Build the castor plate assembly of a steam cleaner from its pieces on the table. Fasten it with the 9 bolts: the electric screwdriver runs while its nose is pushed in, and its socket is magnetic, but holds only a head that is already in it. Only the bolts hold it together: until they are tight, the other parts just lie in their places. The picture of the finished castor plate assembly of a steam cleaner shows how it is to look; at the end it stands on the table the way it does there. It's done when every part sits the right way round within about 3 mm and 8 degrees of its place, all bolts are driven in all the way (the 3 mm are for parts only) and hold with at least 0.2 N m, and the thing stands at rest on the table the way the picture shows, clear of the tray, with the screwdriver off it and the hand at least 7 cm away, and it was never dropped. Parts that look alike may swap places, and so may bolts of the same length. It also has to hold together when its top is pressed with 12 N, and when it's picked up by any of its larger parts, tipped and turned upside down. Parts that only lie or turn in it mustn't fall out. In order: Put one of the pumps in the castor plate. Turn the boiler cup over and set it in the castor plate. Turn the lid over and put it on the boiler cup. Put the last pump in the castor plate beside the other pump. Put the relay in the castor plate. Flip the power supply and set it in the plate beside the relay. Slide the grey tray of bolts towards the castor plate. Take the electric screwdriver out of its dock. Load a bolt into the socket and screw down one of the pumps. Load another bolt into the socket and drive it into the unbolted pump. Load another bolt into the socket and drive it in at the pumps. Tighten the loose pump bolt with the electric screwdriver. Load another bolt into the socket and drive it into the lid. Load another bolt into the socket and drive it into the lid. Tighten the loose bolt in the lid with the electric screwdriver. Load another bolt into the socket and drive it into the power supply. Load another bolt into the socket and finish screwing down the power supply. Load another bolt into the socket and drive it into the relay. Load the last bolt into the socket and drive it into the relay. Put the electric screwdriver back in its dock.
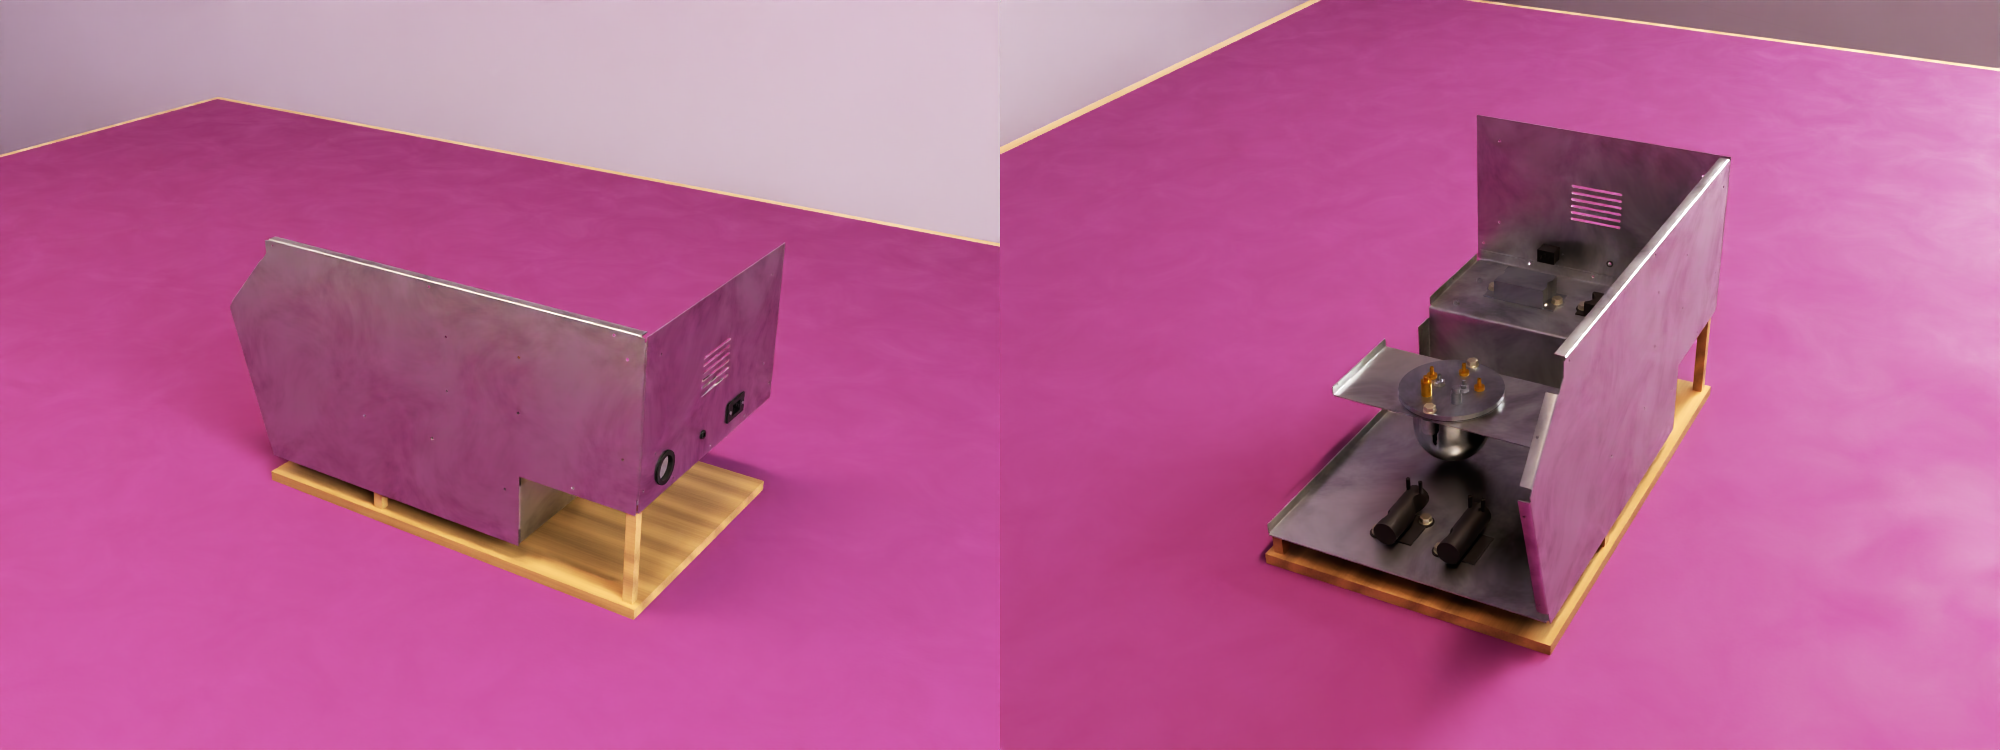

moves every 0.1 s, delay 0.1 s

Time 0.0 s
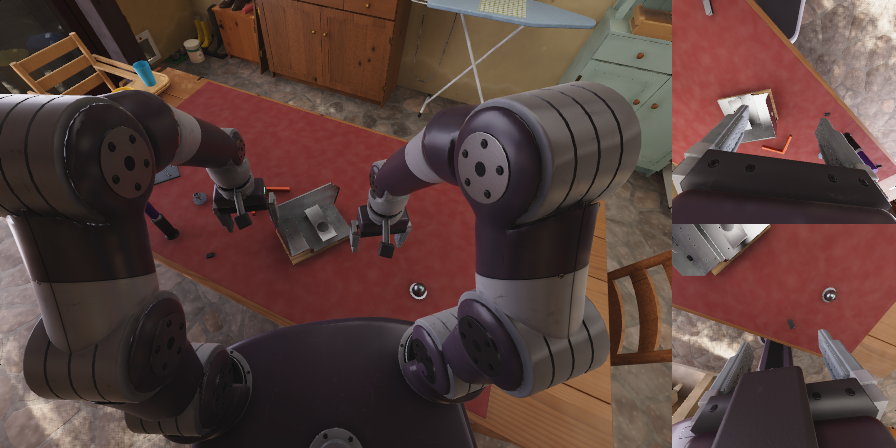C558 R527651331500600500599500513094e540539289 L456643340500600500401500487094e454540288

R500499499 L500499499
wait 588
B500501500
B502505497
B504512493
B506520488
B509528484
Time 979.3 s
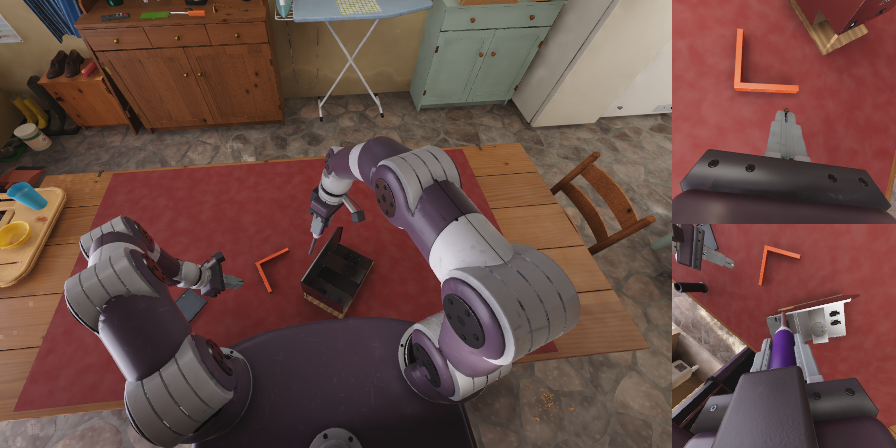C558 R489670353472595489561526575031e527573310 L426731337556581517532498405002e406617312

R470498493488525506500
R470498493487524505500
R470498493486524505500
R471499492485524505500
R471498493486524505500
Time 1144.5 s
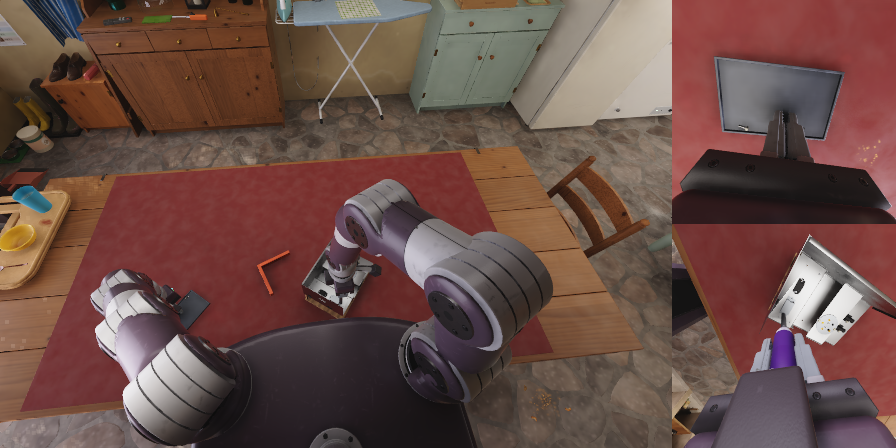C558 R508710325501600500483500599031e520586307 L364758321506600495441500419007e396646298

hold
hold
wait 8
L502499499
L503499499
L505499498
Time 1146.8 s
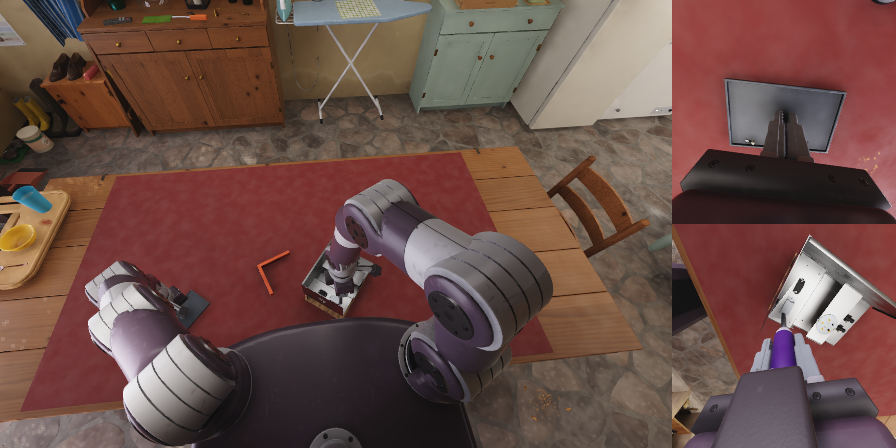C558 R508710325501600500483500599031e520586307 L371758319506600495441500419007e395641300

L501499499500500500505
hold
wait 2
L501498499
L501495500
L499491501501500501500
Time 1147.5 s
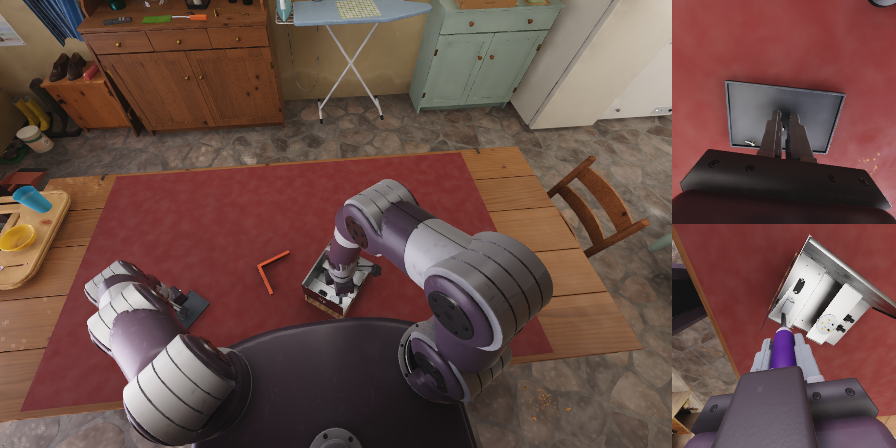C558 R508710325501600500483500599031e520586307 L371758319506600495441500419012e395640301

L494485504503500504503
L489480507505500506500
L486481509506500507495
L488486509505500507500
L493492505
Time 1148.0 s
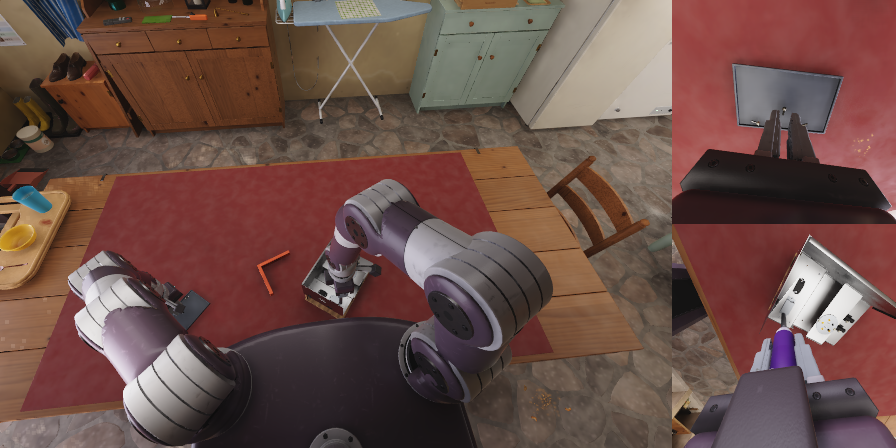C558 R508710325501600500483500599031e520587307 L366751323497600502441500419009e393631302

L498496502501500502500
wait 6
L501499499
hold
hold
hold
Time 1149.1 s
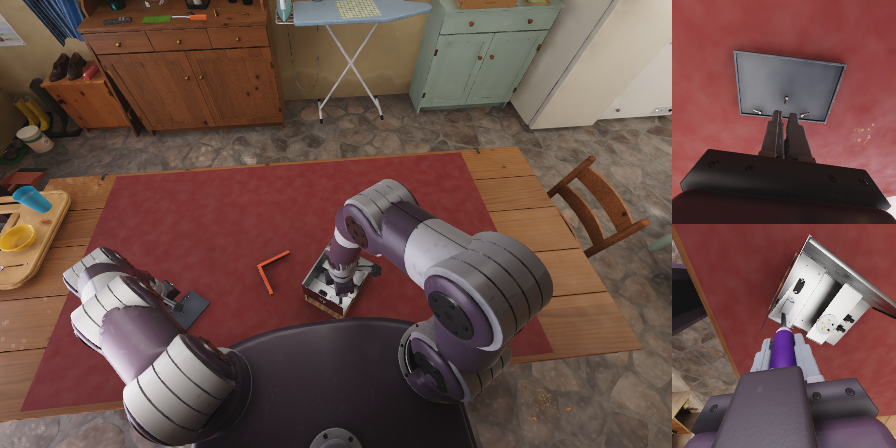C558 R508710325501600500483500599031e520586307 L365750324494600504441500419009e393630302

hold
hold
hold
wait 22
L501501499
L502505499
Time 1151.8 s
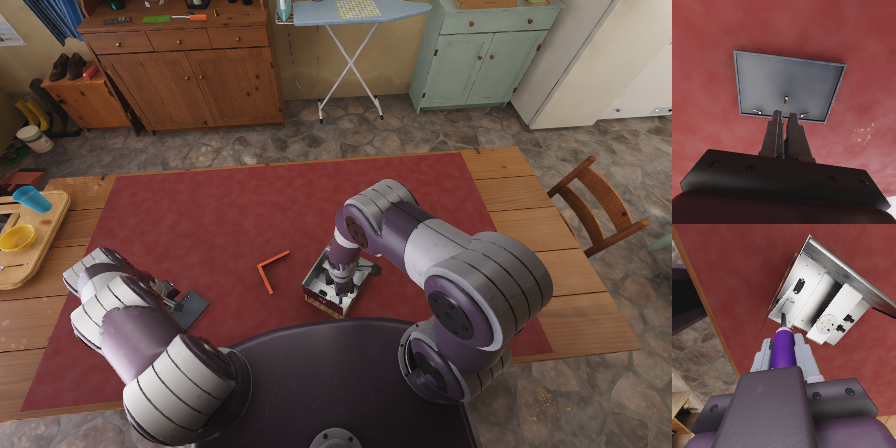C558 R508710325501600500483500599031e520586307 L365750324494600504441500419009e393631302

L502509498500499500500
L502513498
L502514498500499500500
L502512498
L501508499
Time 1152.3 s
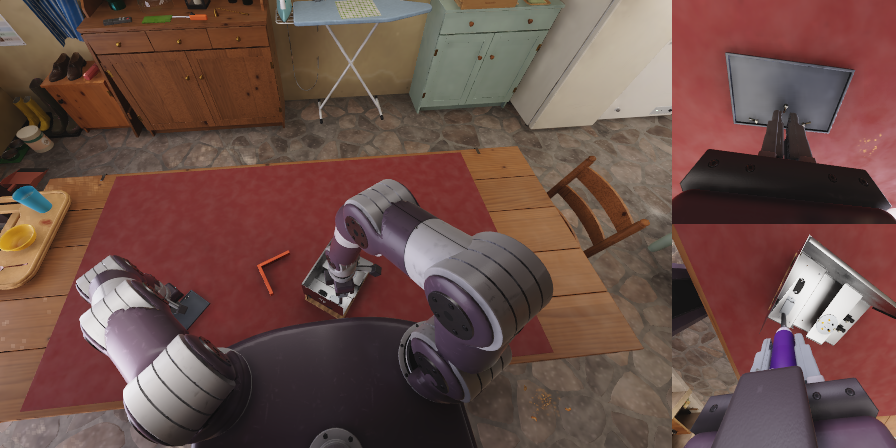C558 R508710325501600500483500599031e520586307 L365757323495600503442500419009e395638301

L501505499
L501501500
hold
hold
L501499499500500500497
hold
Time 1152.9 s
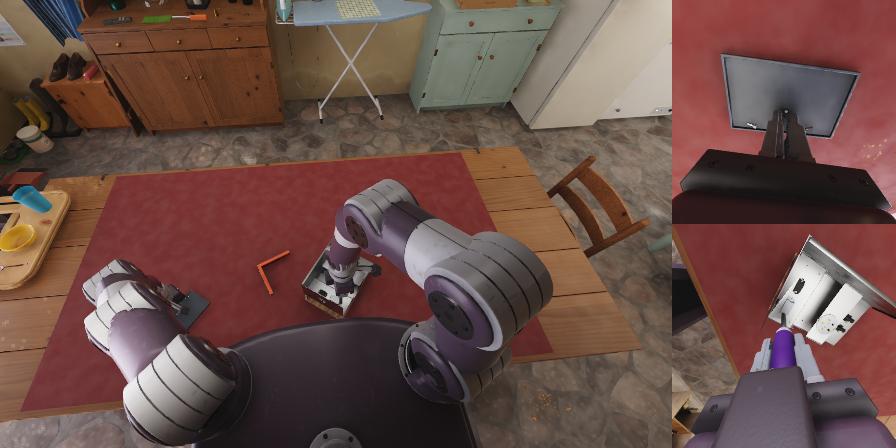C558 R508710325501600500483500599031e520586307 L365758323494600504442500419008e395640300

hold
L501500499
L501501500
hold
hold
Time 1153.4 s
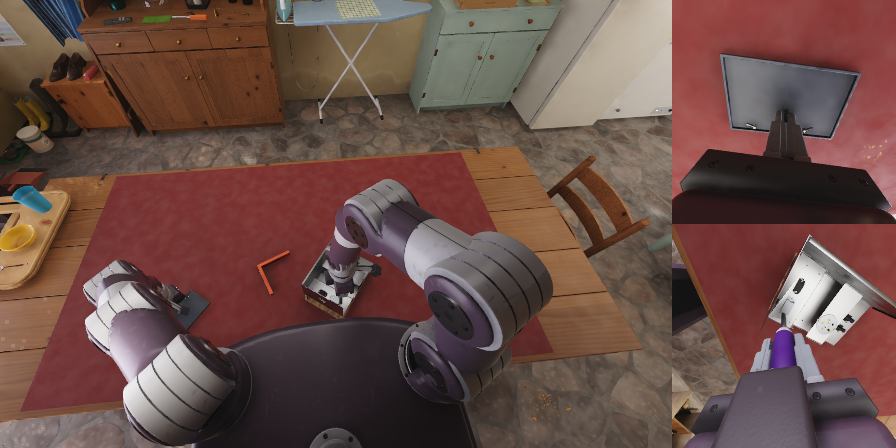C558 R508710325501600501483500599031e520587307 L365759323495600503442500419003e395641300

hold
L501500499501500500495
hold
hold
L501500500
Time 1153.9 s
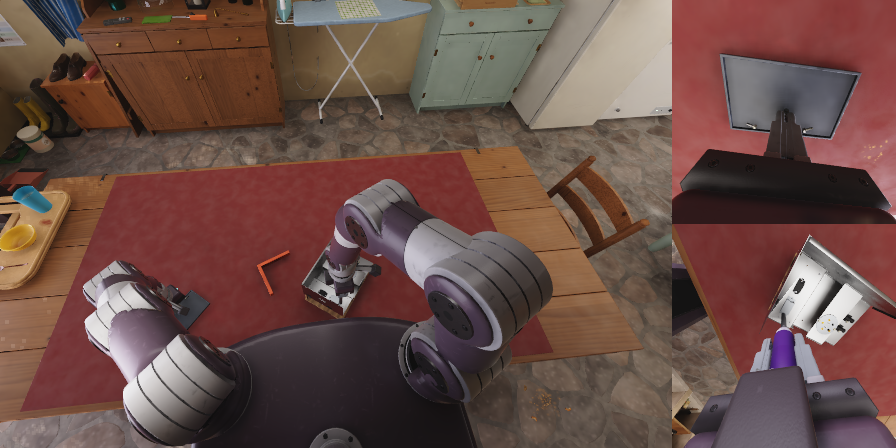C558 R508710325501600500483500599031e520587307 L365759323495600504442500419002e395640300

hold
hold
hold
hold
hold
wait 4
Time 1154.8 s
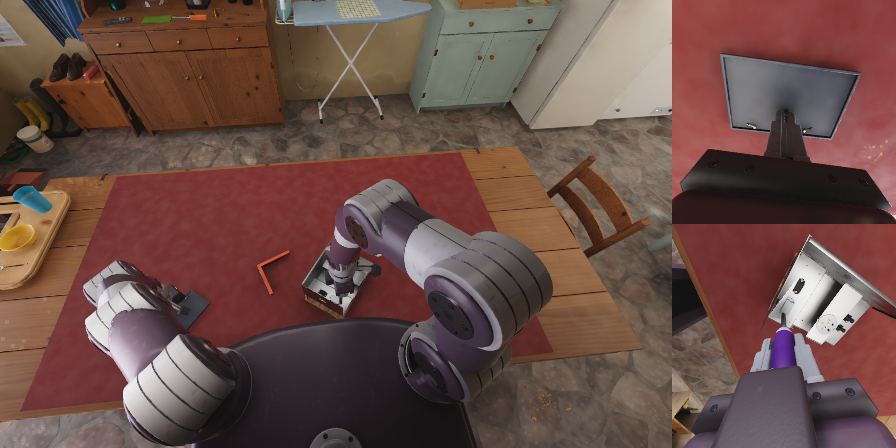C558 R508710325501600500483500599031e520587307 L365759323495600504442500419002e395641300

hold
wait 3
R501498499 L501499499
R501495499 L502495499500499500500
R501491499 L504489499500497498500
R501486498 L510481501500493494500
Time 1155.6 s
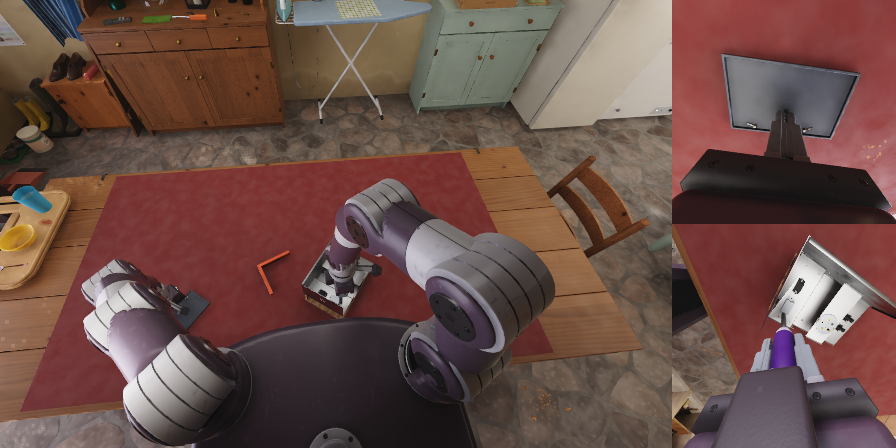C558 R508708325501600500483500599031e520585307 L366757323496600504443501418002e395638301

R501479497 L517476502500488490500
R501470497 L525474504501481484500
R502462498 L531473507501476480500
R501454499 L537475509501475478500
R499452499499501500500 L542478510500476479500
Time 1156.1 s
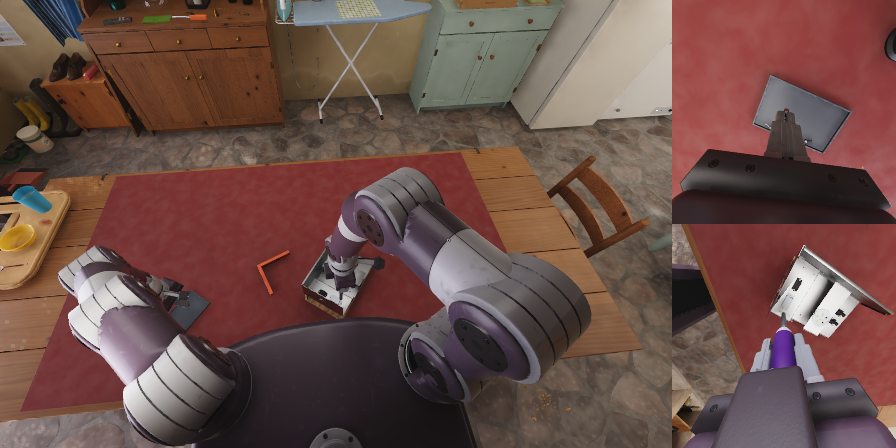C558 R508692324500600501483499599031e524571300 L379745326520598507476512404002e392627302

R496456501498504501500e507468490 L547481511499479481500
R493464503497508502500e503473498 L551483512498482483500
R488475506496514504500 L553487513497485485500
R483486508495519505500 L555492513497487486500
R479493509494523506500 L556493514497487486500
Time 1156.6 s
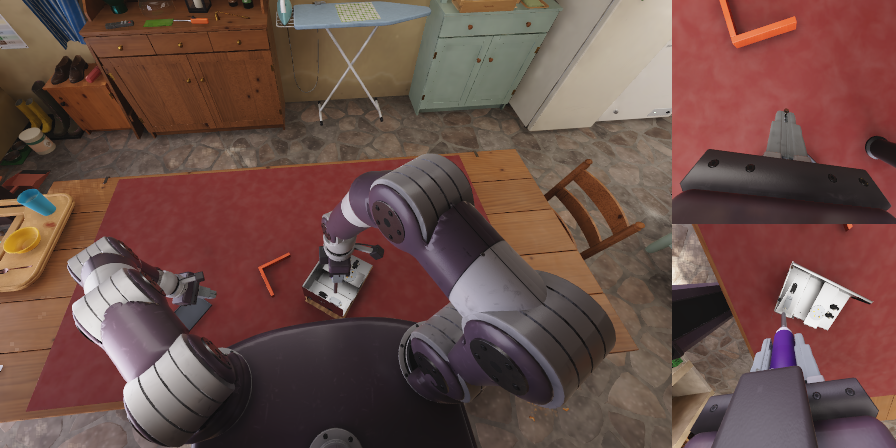C558 R502681327495600496502504600031e526565298 L404742333544589513510509401002e397626308

R475496511494525507500 L555492513497488487500e515498518
R474498510494526508500e494507512 L549493511497489489500
R474498510494526508500 L540494509498491490500
R474498511494527508500 L528495507499494493500
R475500512493527507500 L518499503499496495500
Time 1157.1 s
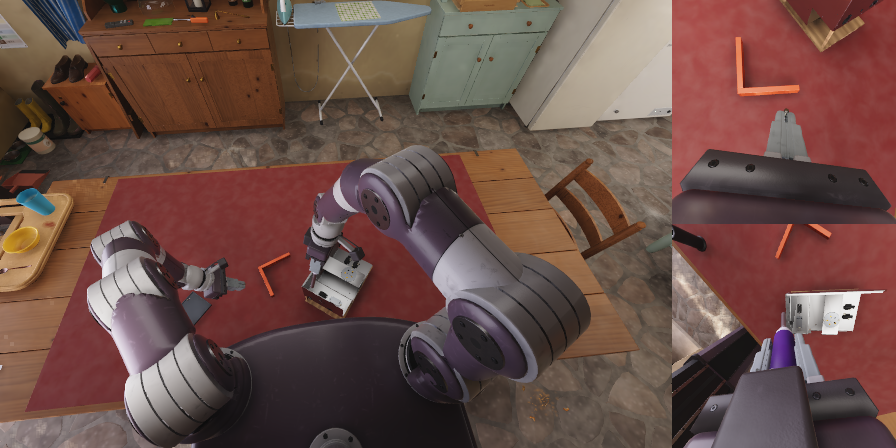C558 R489680332480597490545518588031e523568304 L426739338556581517528501404002e404625314

R475498513493526507500
R475498513491526507500 L504499499
R475497511489525506500
R475497510488525505500
R475496509487524505500
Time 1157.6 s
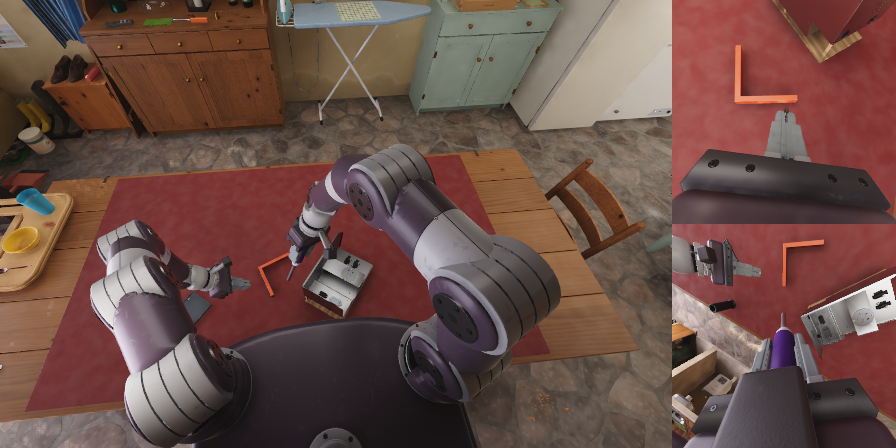C558 R475680338465593486575537554031e519573310 L428739339558580518530500405002e405626315

R475495508486524506500
R475496508486524506500
R475498509486524505500
R475499510486523505500
R477502510487522505500
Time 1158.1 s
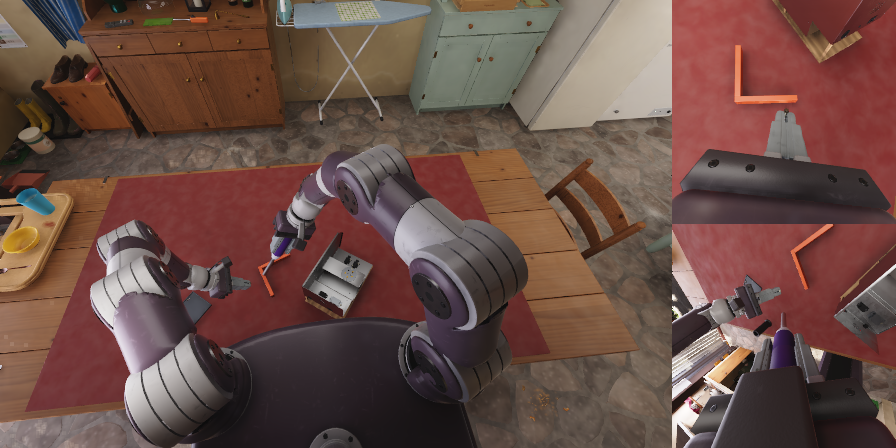C558 R462679343450585481585552508031e516579316 L428739339558580518530500405002e405626315

R481509508488519504500
R486518506491515503500
R490530505495510503500 L501499499
R494537504498506502500
R498537501
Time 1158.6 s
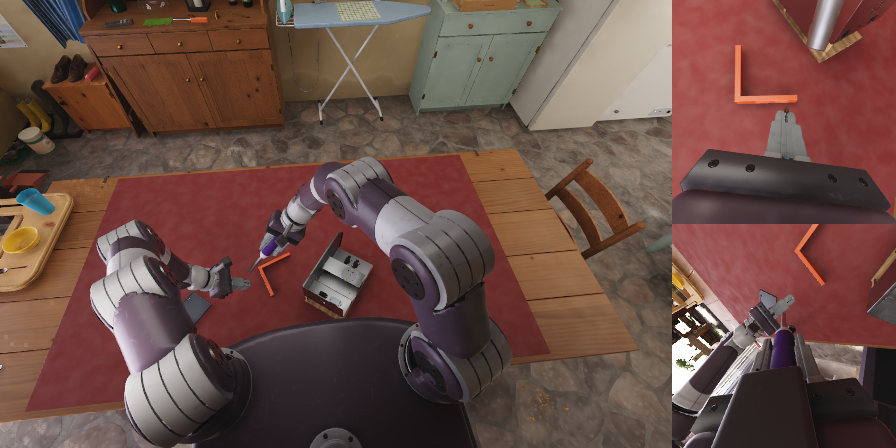C558 R454692347442579481581555481031e512592321 L428739339558580518530500405002e405626315

R501533499
R502524498
R502515498
R502506499
hold
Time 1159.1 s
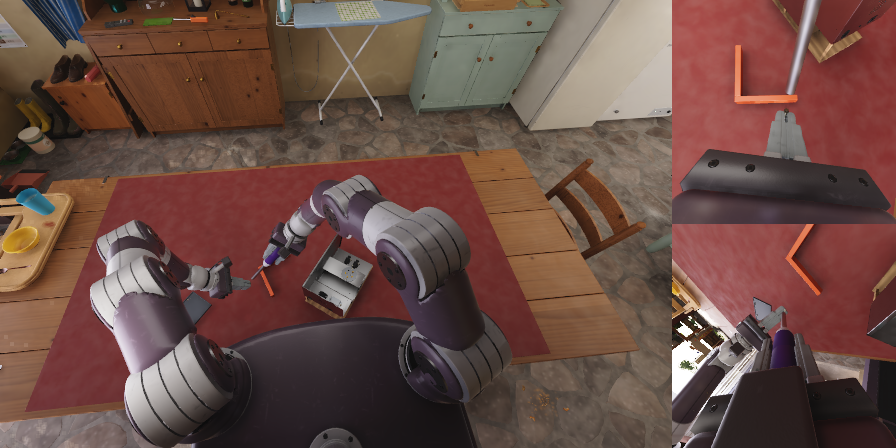C558 R454703347442579482581555480031e511602323 L428739339558580518530500405002e405626314

hold
R501498499
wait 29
R501499499
R500501499
R498503498
R496505497
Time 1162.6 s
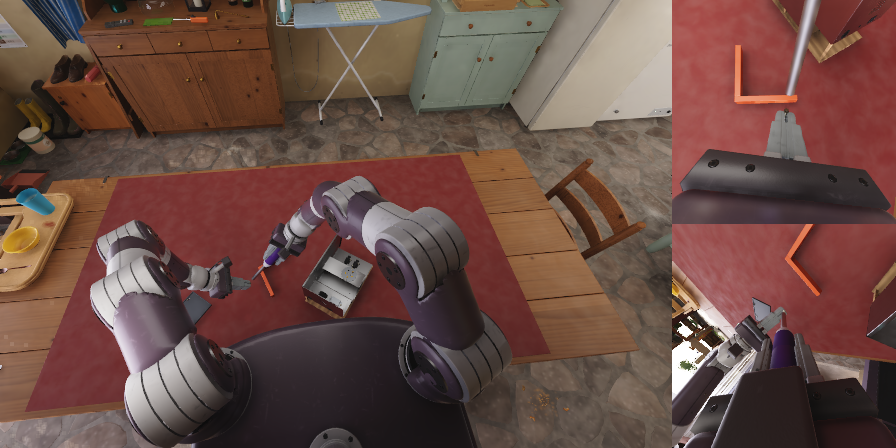C558 R453704347442579482581555480031e510603323 L428739339558580518530500405002e405626315

R495506496
R495506496
R496505496
R498503498 L501498499
R500500499
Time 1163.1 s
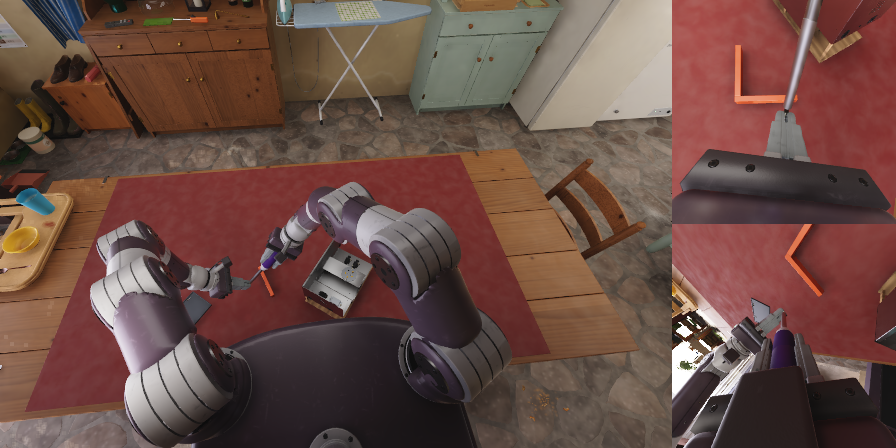C558 R450708345442579482581555480031e508607322 L428739339558580518530500405002e405626314

hold
hold
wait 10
R501499499
R501500498
R501500498
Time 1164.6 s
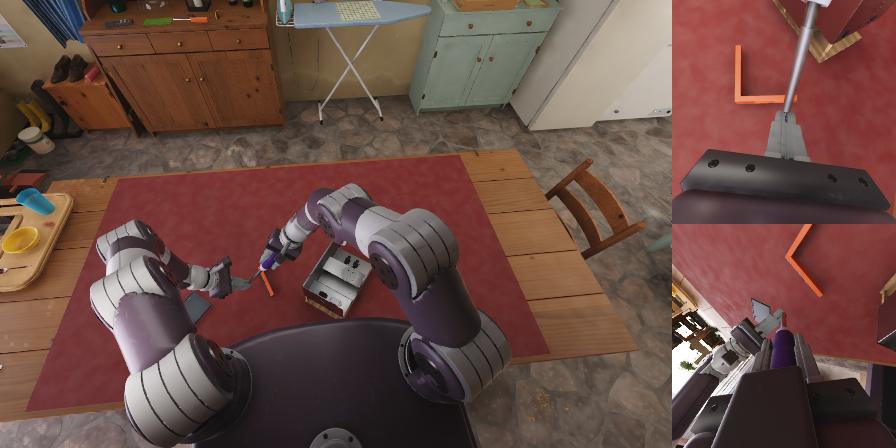C558 R450708345442579482581555480031e508607322 L428739339558580518530500405002e405626314

R501500498
R500500498
R500501497
R500501498502496501500
R500500498505492502500
R500500499507489503500
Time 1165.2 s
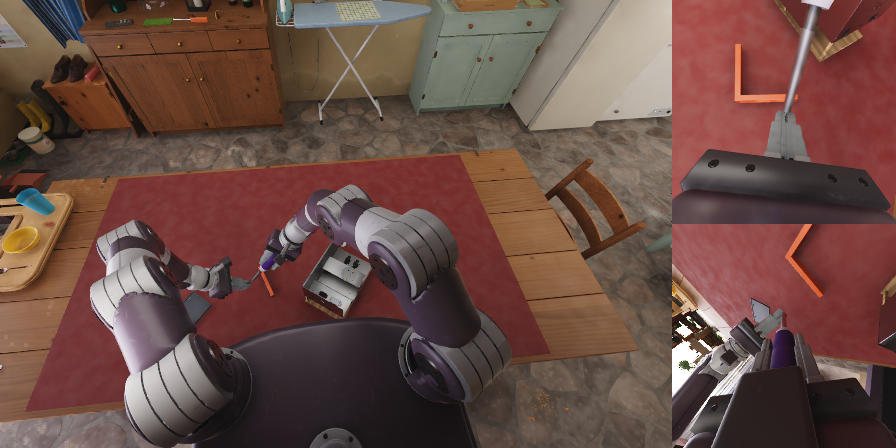C558 R450709345442579482581556484031e508608322 L428739338557580518530500405002e405626315

R500499499508489503500
R500500498508489503500
R500499497508489503500
R500500497508489503500
R501500497508489503500
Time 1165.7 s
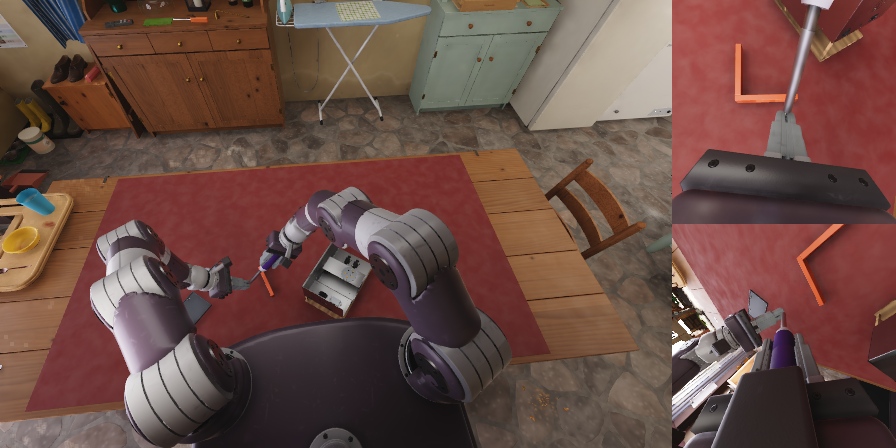C558 R450709345442579482579560508031e509608321 L428739338557580518530500405001e405626315

R502500497508489503500
R502500498508489503500
R502500499507489503500
R502500500507489502500
R501500500508489502500
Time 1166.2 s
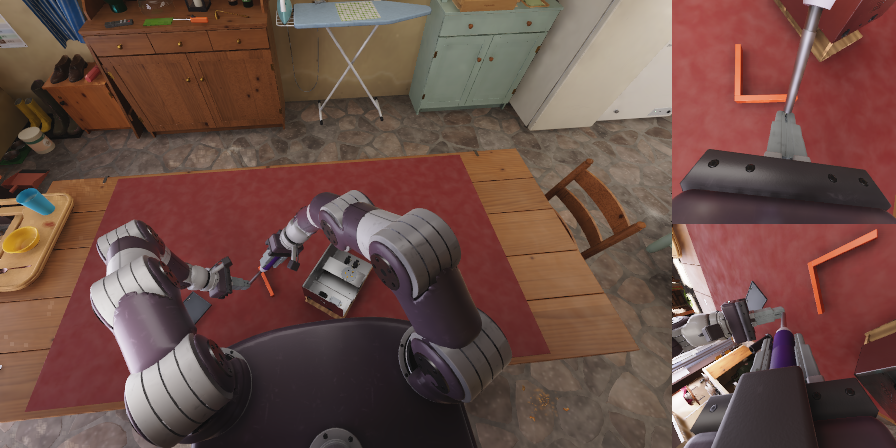C558 R450709345441579481572561532031e510610321 L428739339557580518530500405001e405626315

R500499499508489502500
R499498499508489503500
R499498498509489503500
R499499498511485504500
R499499498514481505500
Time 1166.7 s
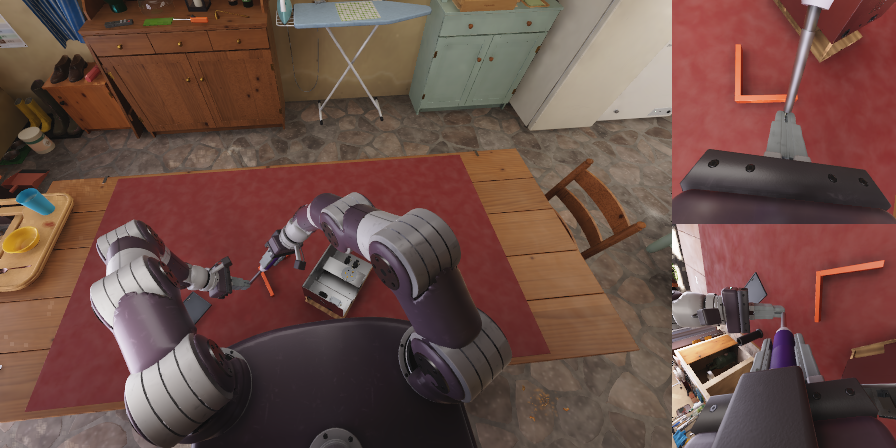C558 R450709345442580482561557554031e510610319 L428739339557580518530500405002e405626315

R500499498515479506500
R500499498515479506500
R501500499515479505500
R501501499516478505500
R500500500516478505500
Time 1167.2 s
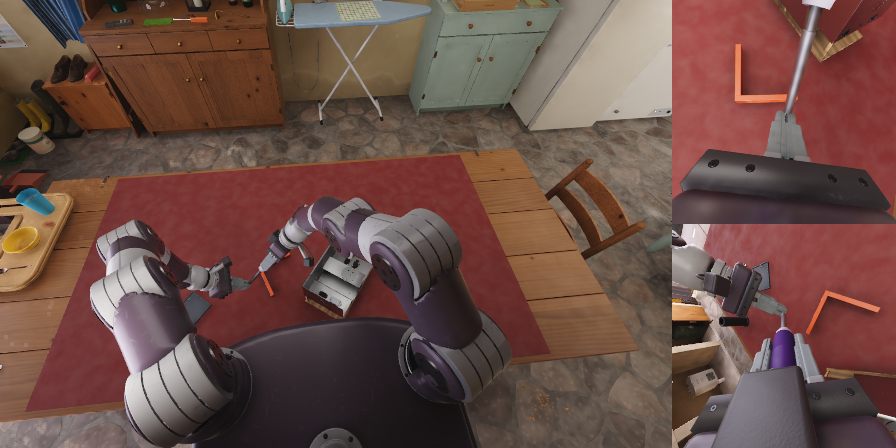C558 R450709345442579481530542586031e511613318 L428739339557580518530500405002e405626315

R500500500516479505500
R500499499516479506500
R500499498516479506500
R500498498516478505500
R500499499515479505500e499502500
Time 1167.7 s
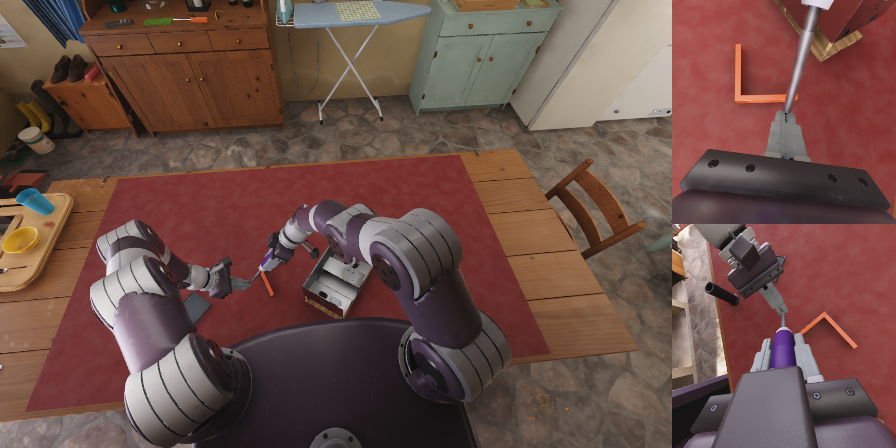C558 R450709345442580482491516598031e512614316 L428739339557580518530500405002e405626315

R500499499509488504500
R500499498502497502500
R500499498499501500500
hold
hold
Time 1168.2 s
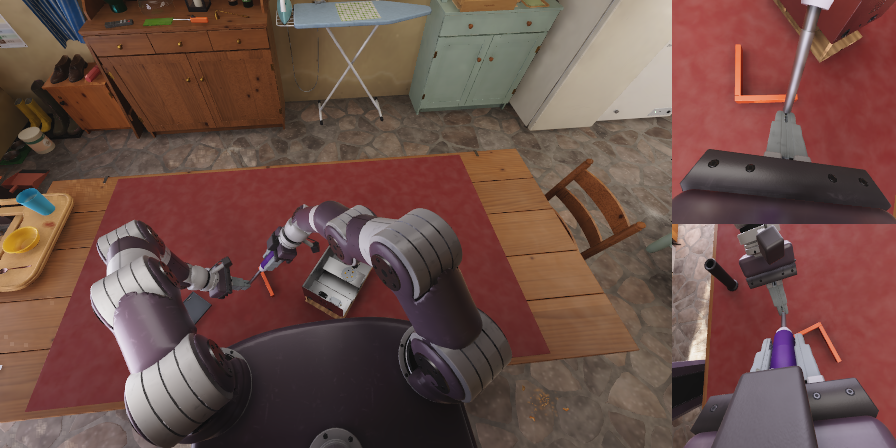C558 R450709345443580482477506597031e512614316 L428739339557580518530500405002e405626314

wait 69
R501498499
R502497499
R502497499
R503497499498503500500
R502497500495508499500
